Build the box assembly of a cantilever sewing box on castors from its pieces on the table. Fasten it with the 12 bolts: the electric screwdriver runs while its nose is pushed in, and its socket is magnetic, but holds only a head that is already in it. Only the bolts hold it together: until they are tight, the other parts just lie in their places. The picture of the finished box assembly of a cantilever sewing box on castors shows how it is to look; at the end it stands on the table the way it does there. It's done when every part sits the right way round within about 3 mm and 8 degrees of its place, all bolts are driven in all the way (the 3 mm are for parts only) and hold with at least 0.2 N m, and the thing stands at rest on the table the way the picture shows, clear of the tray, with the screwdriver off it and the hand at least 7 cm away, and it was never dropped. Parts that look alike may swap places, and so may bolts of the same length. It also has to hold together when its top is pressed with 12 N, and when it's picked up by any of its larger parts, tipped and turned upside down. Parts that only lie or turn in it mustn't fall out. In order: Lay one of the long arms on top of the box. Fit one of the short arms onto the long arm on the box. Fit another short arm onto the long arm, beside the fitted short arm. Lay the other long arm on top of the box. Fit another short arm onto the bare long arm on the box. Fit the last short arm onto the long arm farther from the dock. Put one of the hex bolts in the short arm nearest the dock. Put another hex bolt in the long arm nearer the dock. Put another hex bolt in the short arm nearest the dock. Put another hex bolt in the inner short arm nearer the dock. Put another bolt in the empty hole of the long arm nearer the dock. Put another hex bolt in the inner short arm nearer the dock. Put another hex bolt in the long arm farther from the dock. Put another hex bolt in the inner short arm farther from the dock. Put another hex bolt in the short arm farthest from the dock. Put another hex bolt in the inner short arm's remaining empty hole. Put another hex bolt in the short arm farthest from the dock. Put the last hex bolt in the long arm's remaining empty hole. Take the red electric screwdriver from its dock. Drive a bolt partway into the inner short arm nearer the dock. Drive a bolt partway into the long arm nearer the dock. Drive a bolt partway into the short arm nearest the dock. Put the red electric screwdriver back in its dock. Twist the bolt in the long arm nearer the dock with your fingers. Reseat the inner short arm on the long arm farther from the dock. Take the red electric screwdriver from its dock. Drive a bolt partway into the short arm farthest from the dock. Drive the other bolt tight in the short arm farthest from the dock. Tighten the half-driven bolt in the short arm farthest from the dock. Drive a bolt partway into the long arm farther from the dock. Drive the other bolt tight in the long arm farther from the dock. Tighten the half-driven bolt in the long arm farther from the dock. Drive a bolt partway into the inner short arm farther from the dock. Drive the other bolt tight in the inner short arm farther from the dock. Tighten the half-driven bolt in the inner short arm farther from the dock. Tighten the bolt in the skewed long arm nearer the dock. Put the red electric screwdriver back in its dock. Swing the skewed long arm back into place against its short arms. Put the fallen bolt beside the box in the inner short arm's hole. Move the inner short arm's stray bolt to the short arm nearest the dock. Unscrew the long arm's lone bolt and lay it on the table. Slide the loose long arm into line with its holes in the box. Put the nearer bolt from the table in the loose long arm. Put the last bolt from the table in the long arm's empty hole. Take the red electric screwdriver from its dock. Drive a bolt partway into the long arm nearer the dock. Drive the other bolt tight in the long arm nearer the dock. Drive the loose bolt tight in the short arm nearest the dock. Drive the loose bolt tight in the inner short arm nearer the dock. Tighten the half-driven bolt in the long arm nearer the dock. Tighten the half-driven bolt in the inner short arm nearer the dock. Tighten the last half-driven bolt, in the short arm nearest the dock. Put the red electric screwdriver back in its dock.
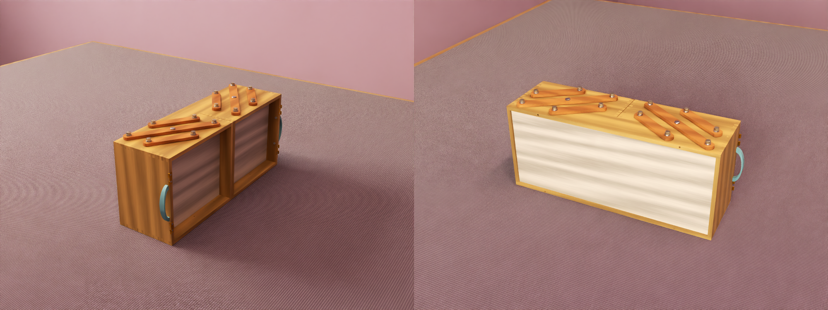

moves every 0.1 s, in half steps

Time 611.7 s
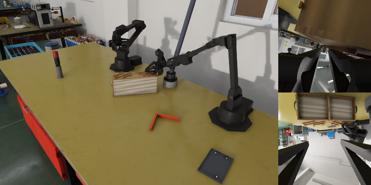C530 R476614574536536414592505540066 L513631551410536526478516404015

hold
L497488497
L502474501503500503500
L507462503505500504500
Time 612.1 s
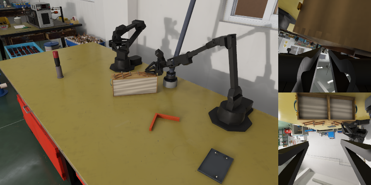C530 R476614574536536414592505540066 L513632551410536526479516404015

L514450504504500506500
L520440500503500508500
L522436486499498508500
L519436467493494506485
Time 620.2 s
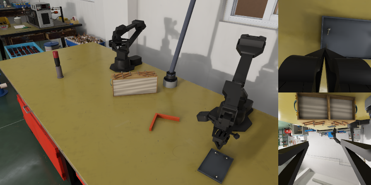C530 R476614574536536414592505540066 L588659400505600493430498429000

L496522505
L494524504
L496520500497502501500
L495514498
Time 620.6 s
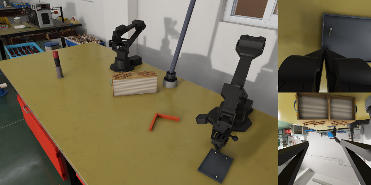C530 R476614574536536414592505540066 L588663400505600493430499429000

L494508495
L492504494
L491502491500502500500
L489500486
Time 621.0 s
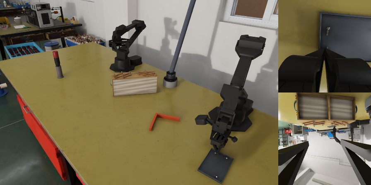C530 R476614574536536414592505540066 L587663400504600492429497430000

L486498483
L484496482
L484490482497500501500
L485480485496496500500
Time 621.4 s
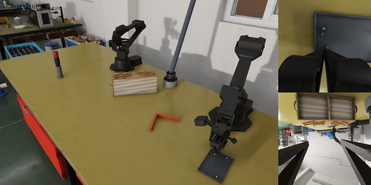C530 R476614574536536414592505540066 L585663398505600492429498430000

L486470487490490498514
L485462489484476493511
L485458489477466488500
L484464491475462482500
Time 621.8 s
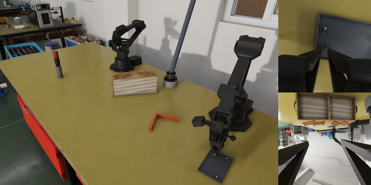C530 R476614574536536414592505540066 L585661398511599489439498421011

L486472492477466483500
L488484492483478488500
L492492492490488493500
hold
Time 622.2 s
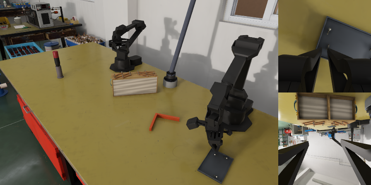C530 R476614574536536414592505540066 L584659398521596484451496413011

hold
hold
hold
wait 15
L491490491497498503489
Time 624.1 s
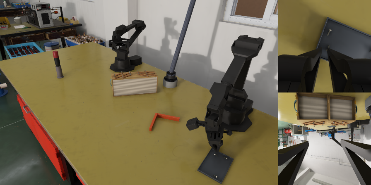C530 R476614574536536414592505540066 L585659398523596483452496412011

L492484492493490506500
L494478489491478509500
L497472488490464513500
L500466485486450516500
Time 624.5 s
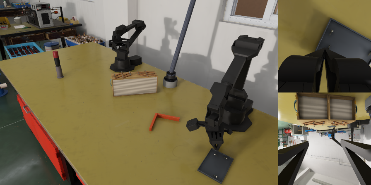C530 R476614574536536414592505540066 L585659398523596484461494408000

L504460482483434519500
L506458481482422520500
L509456480481414522500
L510458478481412522500
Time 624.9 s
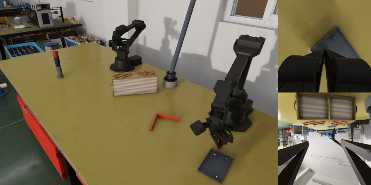C530 R476614574536536414592505540066 L587655397521597486507484401000

L512458479481410522500
L510458478482410520500
L509460480482408520500
L509464480484408521500
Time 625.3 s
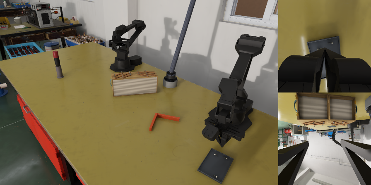C530 R476614574536536414592505540066 L590651395519598489556480420000

L510466483484410521500
L510468483484410521500
L508472482485410519500
L509478484485410519500
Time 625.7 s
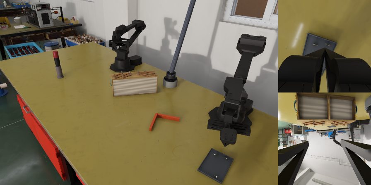C530 R476614574536536414592505540066 L592650394515598492590483459000

L511484485486408518500
L512488488488408517500
L515494491489408515500
L517498492491410516500
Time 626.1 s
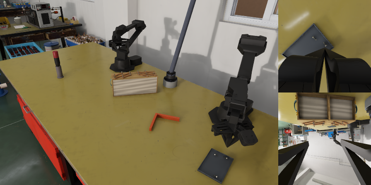C530 R476614574536536414592505540066 L594650393512599494599489511000

L516504494492412514500
L514510493492418514500
L513516495495428511500
L511524496496442509500
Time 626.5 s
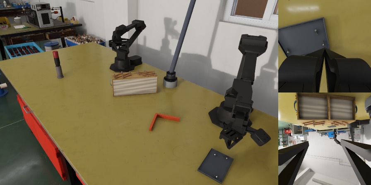C530 R476614574536536414592505540066 L596652393508600494587495549000

L510530498499456508500
L504528500498472505500
L503524499498484504500
L500518500
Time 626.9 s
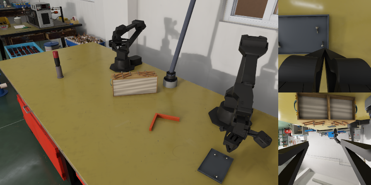C530 R476614574536536414592505540066 L597657393506600495576498565000

hold
hold
hold
hold
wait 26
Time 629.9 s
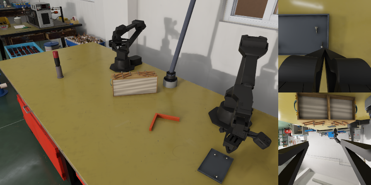C530 R476614574536536414592505540066 L597658393506600496576498565000

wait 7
L501500498
L501504498499500502500
L501512498
L503520499
L503524499
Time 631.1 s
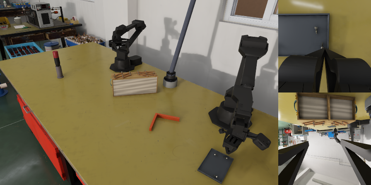C530 R476614574536536414592505540066 L597660393506600496576498565000

L503524499500500500500
L501518498
L499510497499500502500
L494502493
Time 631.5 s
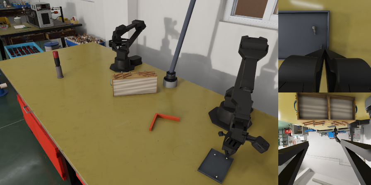C530 R476614574536536414592505540066 L597663393506600496576498565000

L489500491
L486498487499500502500
L481496483
L481494483497500501500
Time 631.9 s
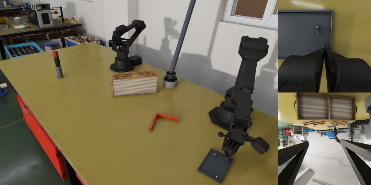C530 R476614574536536414592505540066 L596663392505600496576499565000

L480492482
L484486482497502501500
L488478482499506502514
L496470485506516505511
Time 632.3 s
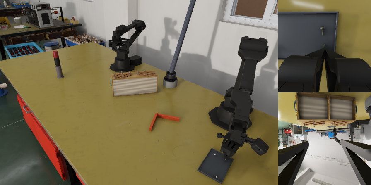C530 R476614574536536414592505540066 L594662391505600496576498565001

L500468489515528511500
L508474492522536514500
L510482493527538514500
L507490494523530512500
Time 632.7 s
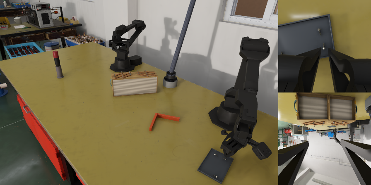C530 R476614574536536414592505540066 L595660391501600505586496550014

L501496492514518508500
L500496491
L498494490500502504500
hold
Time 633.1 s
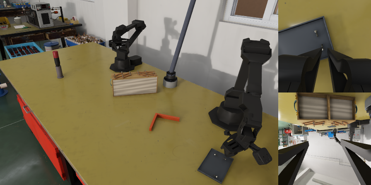C530 R476614574536536414592505540066 L596660392499599515591495540011

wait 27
L499492488
hold
hold
hold
hold
hold
hold
hold
hold
hold
hold
hold
hold
hold
hold
hold
hold
hold
hold
hold
hold
hold
L498496490497492501500
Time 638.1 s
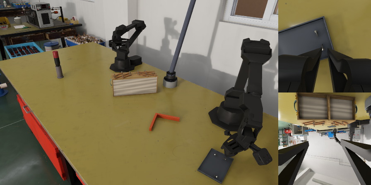C530 R476614574536536414592505540066 L596660391498599516592495540011

L498502495497484501500
L497510497497472501500
L498518499497466501500
L499522502497466501500
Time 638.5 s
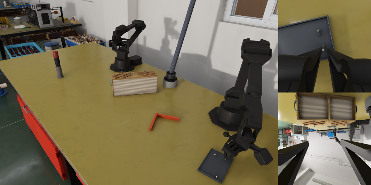C530 R476614574536536414592505540066 L595662391497599515586496550011

L498520499497472501500
L498516499497480501500
L499510497
hold
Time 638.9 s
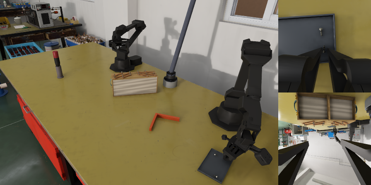C530 R476614574536536414592505540066 L595665392495599513580496560011

L501502498500496500496
hold
hold
hold
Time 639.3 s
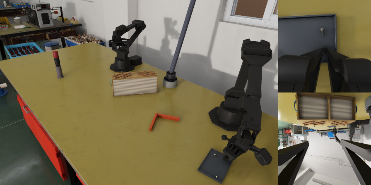C530 R476614574536536414592505540066 L594665391494599513579497561007

L504502500500498500497
hold
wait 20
L503500499
L501490494498500499500
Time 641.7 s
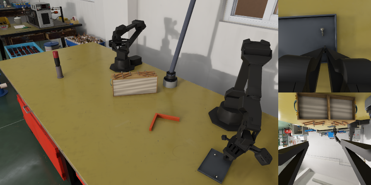C530 R476614574536536414592505540066 L594665391494599513579497561006

L499480488496500500500
L494468489493500501500
L490458489491502500500
L483448499489506500500
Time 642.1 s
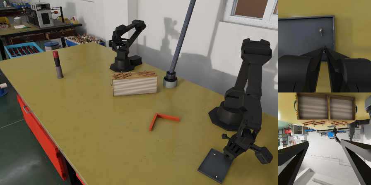C530 R476614574536536414592505540066 L595664392495599513579496561006

L477446516489514495500
L468448538487524490500
L462452560485532485500
L454454583482540481500
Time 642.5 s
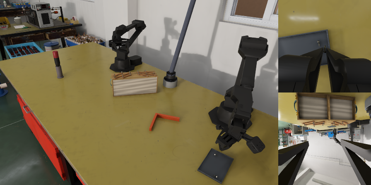C530 R476614574536536414592505540066 L591657397501600509584494553006

L447456595478546479500
L442458601474550480500
L435460602471552483500
L432460603469552486500
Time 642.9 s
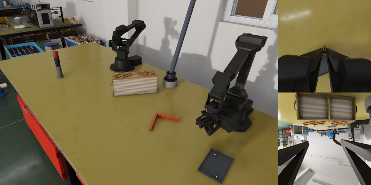C530 R476614574536536414592505540066 L581651414515599493595488529006

L430460602467552490500
L428458603466552493500
L424454606467552496500
L421454607465552500500
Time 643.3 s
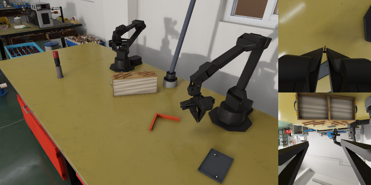C530 R476614574536536414592505540066 L570647431516595472599484504006

L418454610466552502500
L413454612466552507500
L416458616465552509500
L418456621466552511500
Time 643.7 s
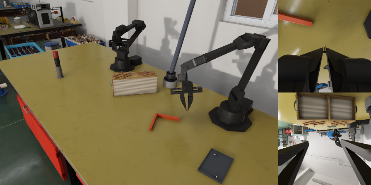C530 R476614574536536414592505540066 L558641449504588453596484479006

L419454624466552513500
L418452625468552518500
L417452627469552521500
L419452628472554525500
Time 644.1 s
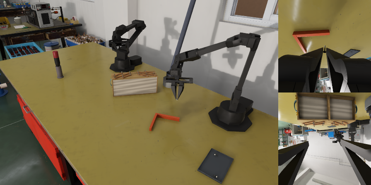C530 R476614574536536414592505540066 L546636469482578440588485455006

L420450631473554525500
L423450632476556529500
L426448636477556531500
L427448638481558533500
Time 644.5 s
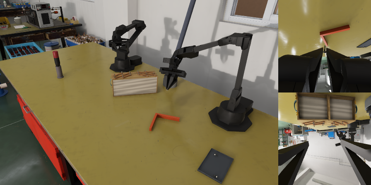C530 R476614574536536414592505540066 L535630489454565439572487432006

L428448641483558534500
L430448642486558536500
L433450641488560536500
L436452638493560536500
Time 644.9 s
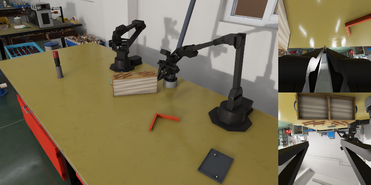C530 R476614574536536414592505540066 L526625507430552450552490415006

L440456635495560535500
L447464623497554531500
L456474608499548528500
L467482588501538522500
